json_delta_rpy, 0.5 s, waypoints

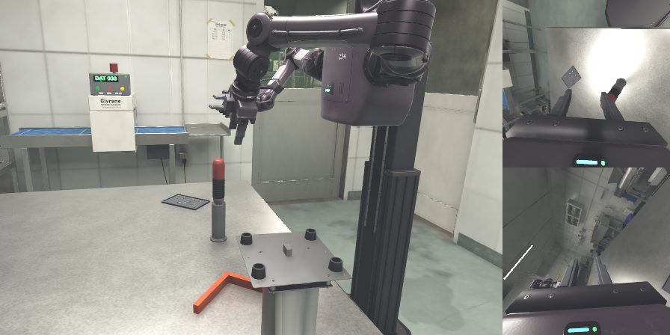R 474 -263 358, 79 61 6, 32 -32 -89, 30. L 475 87 301, 5 -51 -86, -3 86 -51, 55. Base. Camera 687 989 447, -27 -93 -25, -96 27 3

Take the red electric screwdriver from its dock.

{"right": {"position": {"x": 0.1, "y": 0.5, "z": 0.1}, "rotation": {"roll": 0.0, "pitch": -0.1, "yaw": 0.0}}, "left": {"position": {"x": 17.5, "y": 74.8, "z": -3.5}, "rotation": {"roll": -1.6, "pitch": 18.2, "yaw": 30.0}}, "base": {"forward": -0.1, "left": -0.1, "turn_left": 0.0}}
